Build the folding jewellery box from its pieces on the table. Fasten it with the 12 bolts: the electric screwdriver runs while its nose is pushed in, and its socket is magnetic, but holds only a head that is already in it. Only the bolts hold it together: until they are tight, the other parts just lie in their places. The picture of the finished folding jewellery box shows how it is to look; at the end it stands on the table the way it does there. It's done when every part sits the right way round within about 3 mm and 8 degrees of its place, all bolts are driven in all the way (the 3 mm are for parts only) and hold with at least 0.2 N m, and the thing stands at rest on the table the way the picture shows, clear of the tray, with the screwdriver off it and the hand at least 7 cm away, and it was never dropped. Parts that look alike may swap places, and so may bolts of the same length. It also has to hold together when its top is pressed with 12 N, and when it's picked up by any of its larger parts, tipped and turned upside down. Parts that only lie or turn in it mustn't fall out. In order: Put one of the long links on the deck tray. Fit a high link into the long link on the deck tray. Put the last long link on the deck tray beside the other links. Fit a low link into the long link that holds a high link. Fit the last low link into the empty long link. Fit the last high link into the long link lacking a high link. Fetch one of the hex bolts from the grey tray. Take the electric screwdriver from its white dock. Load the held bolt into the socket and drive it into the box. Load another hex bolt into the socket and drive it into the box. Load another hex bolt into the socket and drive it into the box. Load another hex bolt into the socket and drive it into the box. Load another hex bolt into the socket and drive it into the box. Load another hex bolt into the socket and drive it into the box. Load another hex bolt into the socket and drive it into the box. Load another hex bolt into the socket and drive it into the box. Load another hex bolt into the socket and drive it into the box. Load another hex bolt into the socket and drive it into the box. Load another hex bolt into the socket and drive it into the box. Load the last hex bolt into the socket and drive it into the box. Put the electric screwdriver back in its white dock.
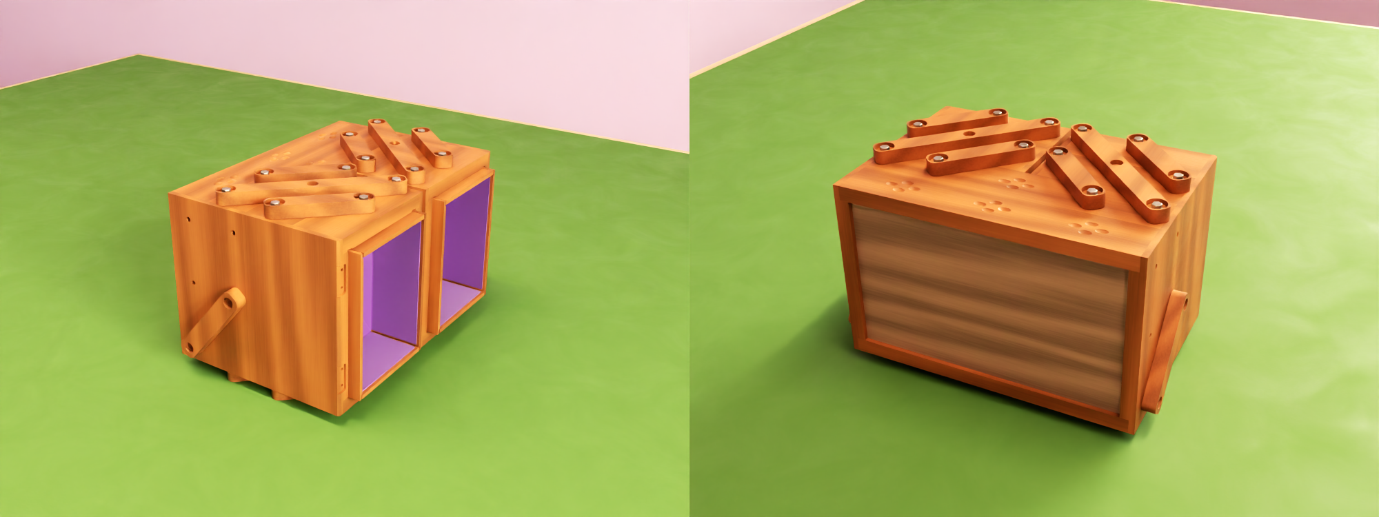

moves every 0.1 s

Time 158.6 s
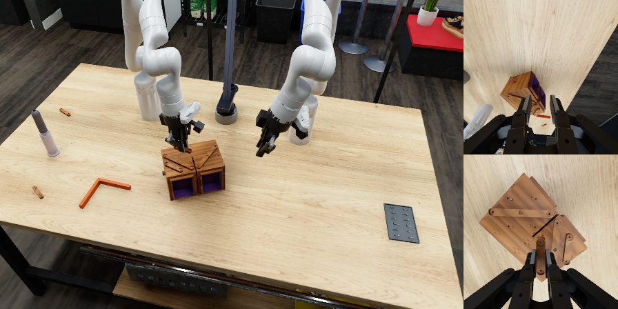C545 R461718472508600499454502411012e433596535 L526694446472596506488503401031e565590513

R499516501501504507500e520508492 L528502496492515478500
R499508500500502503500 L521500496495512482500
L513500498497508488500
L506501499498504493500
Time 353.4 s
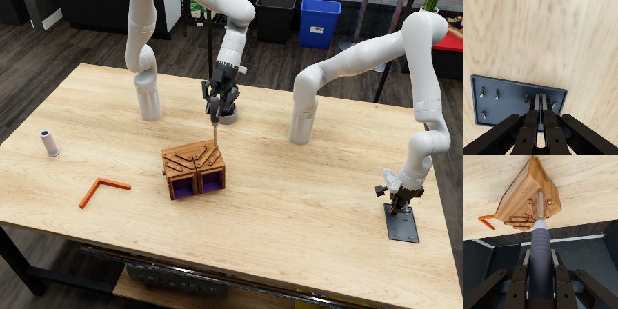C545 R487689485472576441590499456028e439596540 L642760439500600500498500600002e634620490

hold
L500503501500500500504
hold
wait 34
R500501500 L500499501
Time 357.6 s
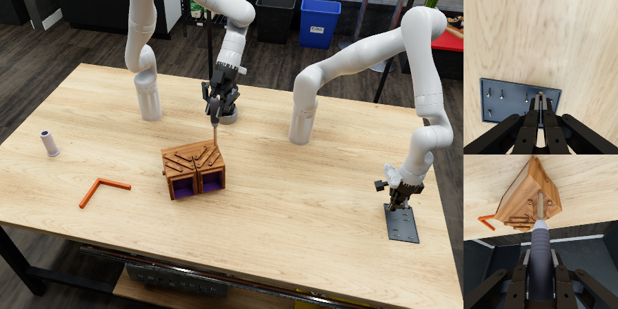C545 R487690485472576441590499456028e439596540 L638754440496600501500499600002e634617494

R500508501 L457480507504505517500
L450483508504506520500
R500507501 L448483509503506520500
L449482510503505520500
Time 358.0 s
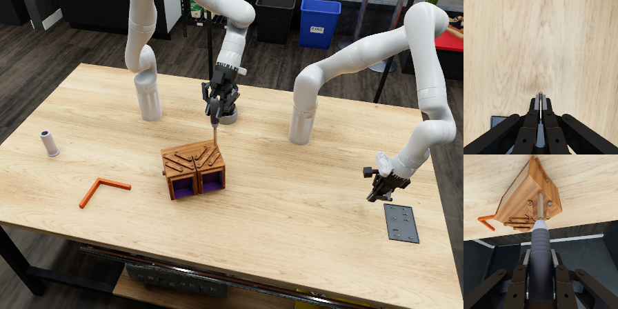C545 R487690485472576441590499456028e439596540 L618745444471595506509496600002e638618499

L450482510503504521500
L450482509503504521500
R500507500 L449481509503504521500
L449481509503503521500
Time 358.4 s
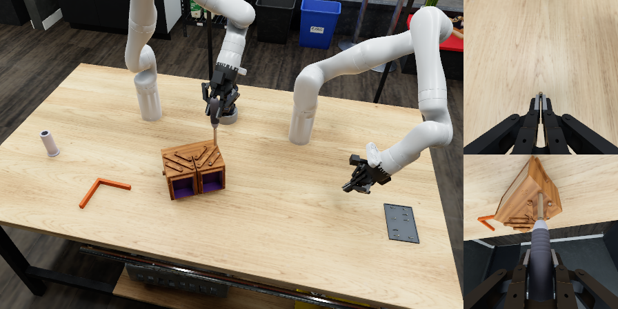C545 R487690485472576441590499456028e439596540 L596737447445583512516496599002e645623500

R501507500 L449481509503502521500
R501508501 L449482509503502521500
L449482510503502520500
R500508500 L449482510503501520500
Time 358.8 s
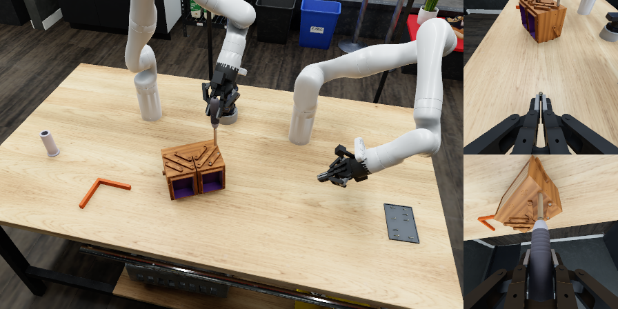C545 R488691485472576441590499456028e440596540 L574729451424563517521498598002e651632498

R500508500 L450481509503500520500
L451481510504500520500
L451481510504500520500
L451482510504500520500
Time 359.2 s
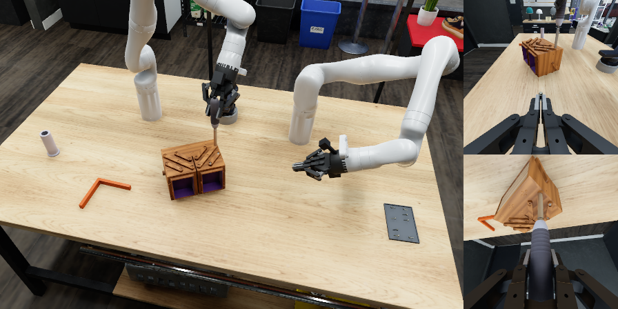C545 R487691485472576441590499456028e440596540 L552720455410538521522499598002e658645494

L451483509504499518500
L452486509504499515500
L454492509502499510500
R500508500 L462498507501500506500
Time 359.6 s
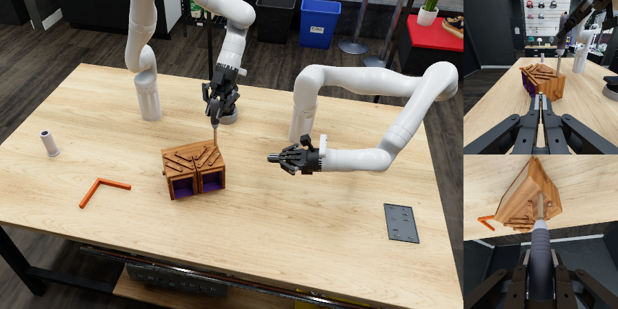C545 R487691485472576441590499456028e440596540 L532714459404516522522499598002e660661485

L475501505
R500508500 L487502503
L494502501
hold
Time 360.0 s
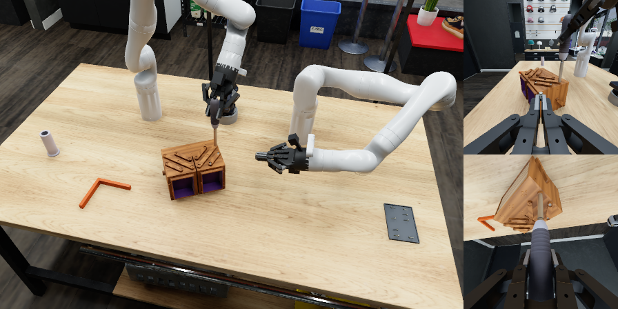C545 R487691485472576441590499456028e440596539 L525714460403514522522499598002e659665481

hold
hold
hold
hold
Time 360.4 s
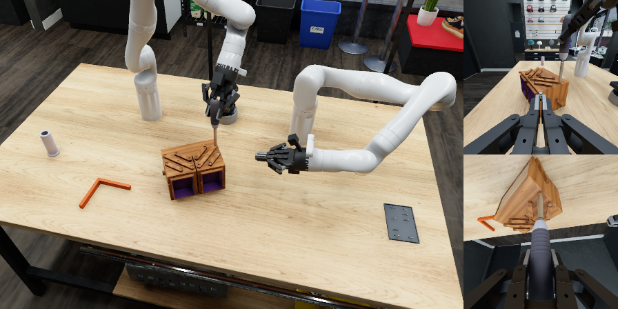C545 R487691485472576441590499456028e440596539 L524715460403514522522499598002e659665480

hold
hold
R500507501
hold
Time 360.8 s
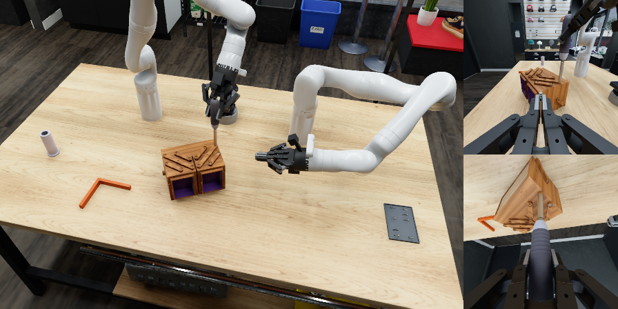C545 R487691485472576441590499456028e440596539 L525715460403514522522499598002e659665480

hold
hold
hold
hold
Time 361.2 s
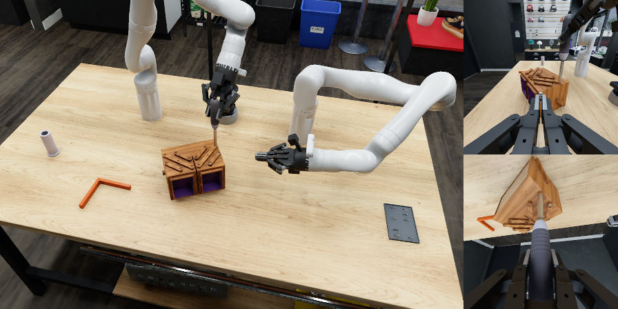C545 R487691485472576441590499457028e440596539 L525715460403514522522499598002e659665481

hold
hold
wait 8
R500503500
R501497500
